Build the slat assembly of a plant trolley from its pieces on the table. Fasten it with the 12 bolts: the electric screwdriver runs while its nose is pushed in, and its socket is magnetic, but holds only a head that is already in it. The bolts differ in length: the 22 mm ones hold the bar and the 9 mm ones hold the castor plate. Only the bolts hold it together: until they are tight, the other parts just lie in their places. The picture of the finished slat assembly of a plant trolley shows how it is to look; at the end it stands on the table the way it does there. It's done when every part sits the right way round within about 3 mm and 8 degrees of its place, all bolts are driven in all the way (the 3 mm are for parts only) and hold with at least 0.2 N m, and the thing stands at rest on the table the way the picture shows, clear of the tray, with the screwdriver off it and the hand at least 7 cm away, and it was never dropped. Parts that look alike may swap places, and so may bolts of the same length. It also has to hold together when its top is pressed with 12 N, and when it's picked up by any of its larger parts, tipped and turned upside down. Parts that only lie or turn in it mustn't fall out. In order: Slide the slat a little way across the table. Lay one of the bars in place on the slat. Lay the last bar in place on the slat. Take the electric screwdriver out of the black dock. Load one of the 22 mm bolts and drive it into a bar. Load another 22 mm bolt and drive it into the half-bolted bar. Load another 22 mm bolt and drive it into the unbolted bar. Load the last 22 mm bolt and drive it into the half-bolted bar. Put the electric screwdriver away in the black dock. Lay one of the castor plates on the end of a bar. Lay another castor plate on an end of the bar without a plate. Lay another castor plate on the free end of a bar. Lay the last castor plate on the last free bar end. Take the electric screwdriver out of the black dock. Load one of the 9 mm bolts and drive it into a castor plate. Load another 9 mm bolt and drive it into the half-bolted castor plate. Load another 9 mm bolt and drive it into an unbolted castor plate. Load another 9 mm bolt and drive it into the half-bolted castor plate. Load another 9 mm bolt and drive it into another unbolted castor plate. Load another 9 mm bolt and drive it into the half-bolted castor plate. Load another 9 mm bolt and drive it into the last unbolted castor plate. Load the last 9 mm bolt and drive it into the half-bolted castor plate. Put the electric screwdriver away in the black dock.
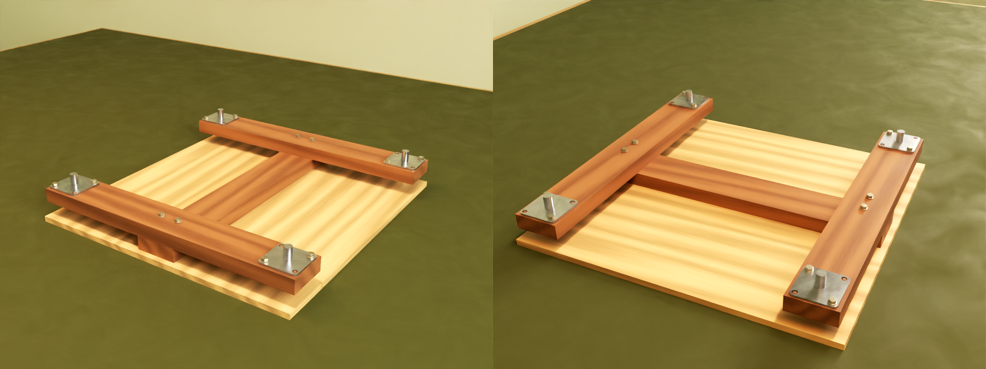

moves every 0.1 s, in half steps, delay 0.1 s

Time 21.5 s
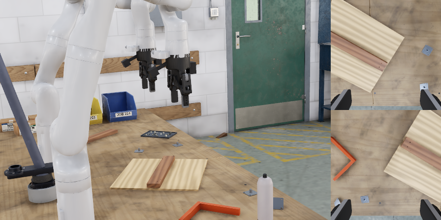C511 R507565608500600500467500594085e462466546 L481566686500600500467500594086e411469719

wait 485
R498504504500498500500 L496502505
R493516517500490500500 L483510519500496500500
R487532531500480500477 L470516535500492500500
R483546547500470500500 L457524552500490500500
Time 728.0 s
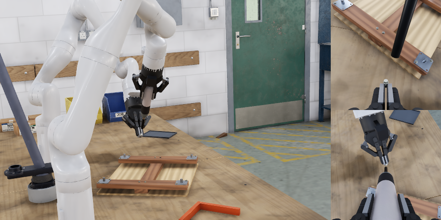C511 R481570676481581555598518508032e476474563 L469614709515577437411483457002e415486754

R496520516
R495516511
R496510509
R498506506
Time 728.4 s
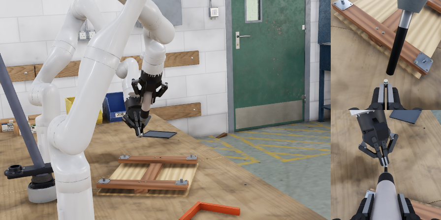C511 R480574678481581555598518508032e478475566 L469614709515577438411483457002e415486754

hold
L500498500
R500498500
hold
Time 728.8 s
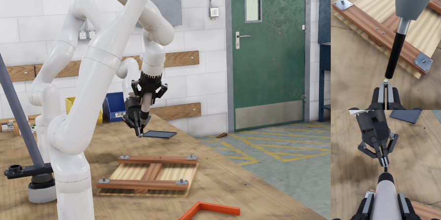C511 R480575679481581555598518508032e478475566 L469613709516577437411483457002e415486754

L500502500
L500500500
L500502500
L500498500
L500500500
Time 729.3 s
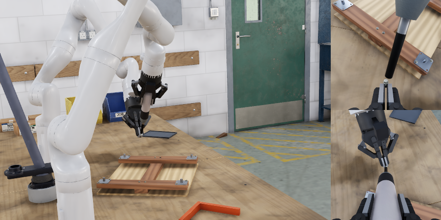C511 R480575679481581555598518508032e478475566 L469614709515577437411483457002e415486754

hold
L500500500
L500500500
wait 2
L502498496
L502496494
L502494494
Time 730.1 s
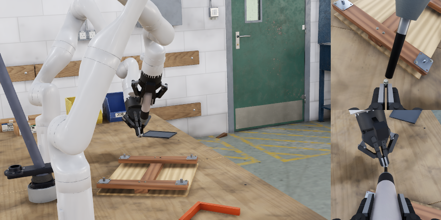C511 R480575679481581555598518508032e478475566 L469613708515576437411483457002e415486754

L502494496
L499494497
L497496497
L497498497501502498500
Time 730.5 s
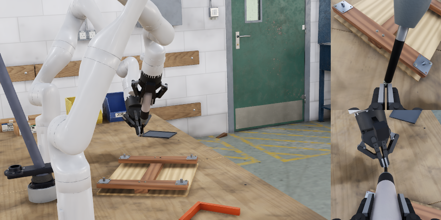C511 R480574679481581555598518508032e478475566 L469612708515577438411483457002e414485753

L498498499502504494500
L498498499504506491500
L500498500505508489500
L501500498503510486500
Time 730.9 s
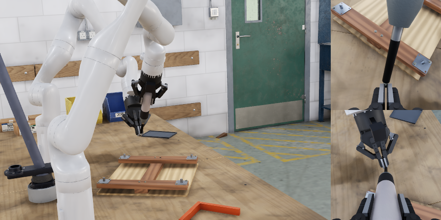C511 R480574679481581555598518508032e478475566 L469612707517577439410487459002e413484753

R500500500499504502500 L503500499504512484500
R500500500498512506500 L504498500503510486500
R500498500495518511500 L504498500502508490500
R500500500497522514500 L501498498
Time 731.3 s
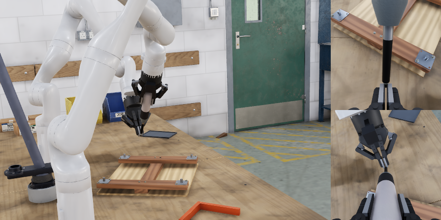C511 R480574679481581555598522502032e477475567 L470612707520577440406499466002e410485755

R499500502496522516500
R499498502496522516500 L500498500
R500498500495518511500
R498500499501502498500
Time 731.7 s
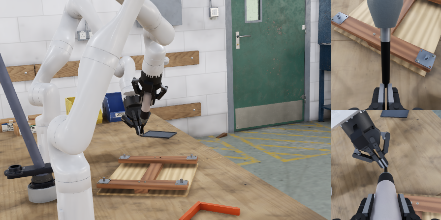C511 R480574679481581555594531487032e476475567 L470612707521577440405500467002e410485755

R500498500504486491500
hold
R502500501
hold
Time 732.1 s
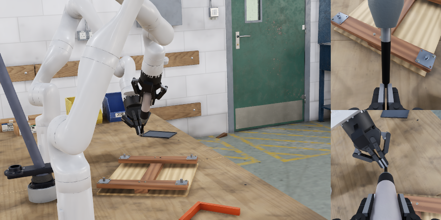C511 R480575678481581555595529490032e476475567 L470612707521577440405500467002e410485755

hold
hold
hold
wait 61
L500500500500500500506
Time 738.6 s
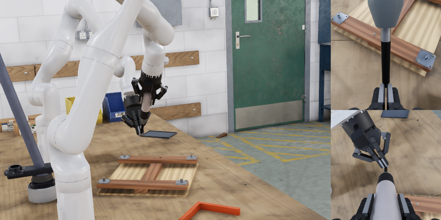C511 R480575679481581555595529490032e476475567 L470612707521577440405500467002e410485755

hold
hold
hold
hold
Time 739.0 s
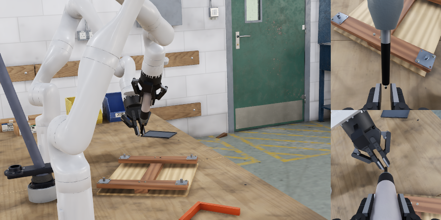C511 R480575679481581555595529490032e476475567 L470612707520577440405500467012e410485755

R501494498
R502490494
R504482491 L498498506
R505480487501498498500 L495496511
R515484489496494494500 L493494521
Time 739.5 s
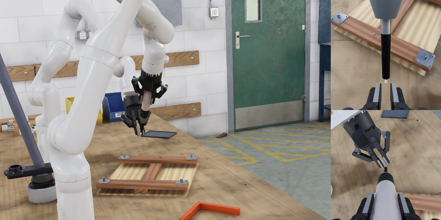C511 R480573677481581555595529490032e475474566 L469612708520577440405500467012e410485755

R528492490492488488500 L492492525
R539496488486478481500 L492488529506494507500
R549498486481472477500 L490486529514486514500
R556498484479468476500 L484482534519478523500e508450408
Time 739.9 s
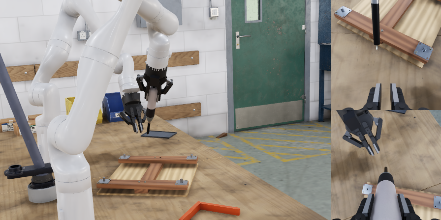C511 R488571674485589543599516503032e475475569 L467609714520581444407497463012e407480750

R557498482479466476500 L477478545525472528500e513444384
R555498482481466479500 L479474550528470527500e509450383
R552496485480468481500 L480474548529470525500e505462394
R552496485479470483500 L481476546528470522500e501472408
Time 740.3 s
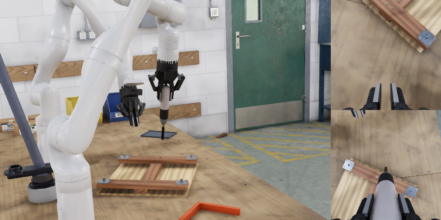C511 R500570670491596525597503526032e479480578 L463604724513592464419489442012e409470727

R547498487480470485500 L482476543528472520500
R547498487481470488500 L482476543527472520500e497484429
R545502486480470490500 L484476543528470516500e500488433
R542504487480472490500 L484478543529470514500e498490441
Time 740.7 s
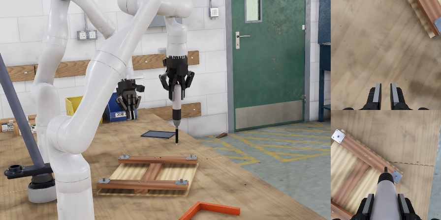C511 R510570667496600509588499547032e483487587 L459599734506599485436492424012e408467712

R532516491486478492500 L485482537525476513500
R519528495491488496500 L488484530520480508500
R510534497496494498500 L492490518513488505500
R503528499
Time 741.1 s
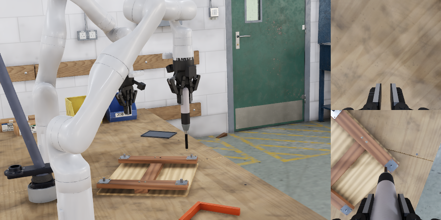C511 R515574666499600501583501556032e485491592 L456596740501600498448499415012e406466706

R501516498 L499500502504500502500
R500508500
R500502500
hold
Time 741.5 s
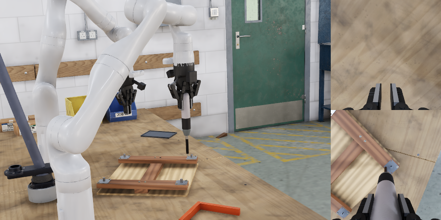C511 R515578666499600501583500556032e486492592 L456596740500600500449500414012e406465705

hold
R500498500
R500498500498500499500
hold
hold
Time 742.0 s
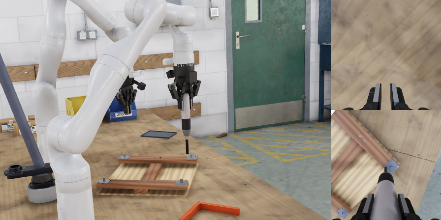C511 R515578666499600500583500556032e486492592 L456596740500600500448500414012e406465705

hold
hold
hold
hold
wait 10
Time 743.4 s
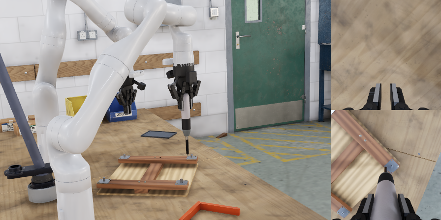C511 R515579666499600500583500556032e486492592 L456596740500600500448500414012e406465705

hold
hold
hold
hold
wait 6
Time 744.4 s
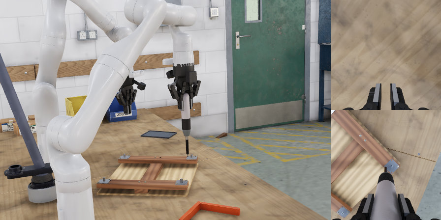C511 R515579666499600500583500556032e486492592 L456596740500600500448500414012e406465705

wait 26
R500504500
R500508500
R498508499
hold
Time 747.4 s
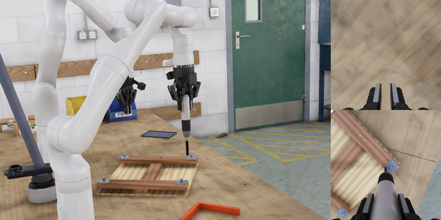C511 R515580666499600500583500556032e486492593 L456596740500600500448500414012e406465705

R500500500
R500500500
R500502500
R500502500
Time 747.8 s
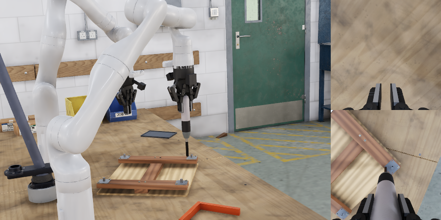C511 R514581666499600500583500556032e486492592 L456596740500600500448500414012e406465705

R500504500
hold
R500498500
hold
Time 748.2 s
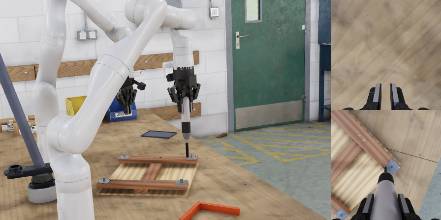C511 R514581666499600500583500556032e486493592 L456596740500600500448500414012e406465705

hold
hold
hold
hold
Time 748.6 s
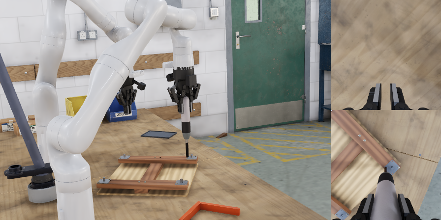C511 R514581666499600500583500556032e486493592 L456596740500600500448500414012e406465705

hold
hold
R500500500
R499504497
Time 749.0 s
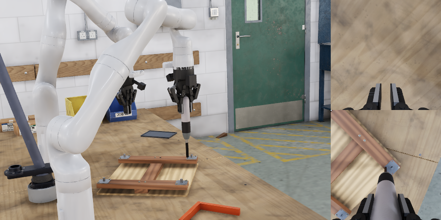C511 R514582666499600500583500556032e486493592 L456596740500600500448500414012e406465705

R499508497
R499510497
R499512497
hold
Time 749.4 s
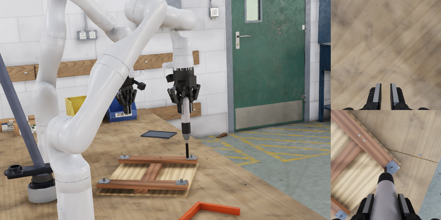C511 R514582666500600501583500556032e486492592 L456596740500600500448500414012e406465705

hold
hold
hold
hold
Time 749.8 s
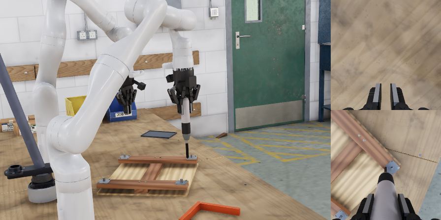C511 R514582666500600501583500556032e486492592 L456596740500600500448500414012e406465705

hold
hold
hold
R499510497
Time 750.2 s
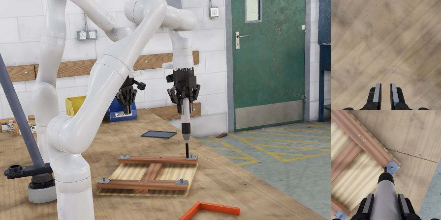C511 R514582666500600501583500556032e486492592 L456596740500600500448500414012e406465705

hold
hold
R501510498
hold
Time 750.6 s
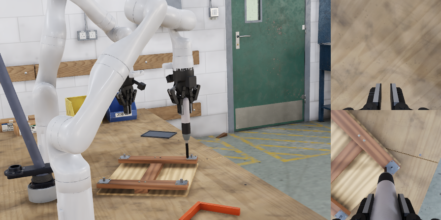C511 R514582666500600501583500556032e486492592 L456596740500600500448500414012e406465705

R499512497
hold
hold
hold
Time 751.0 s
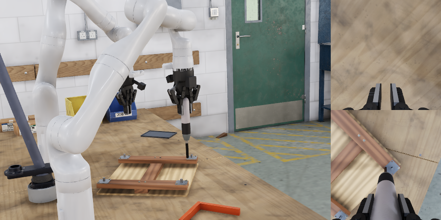C511 R514583666500600501583500556032e486492592 L456596740500600500448500414012e406465705

hold
hold
R499512497
hold
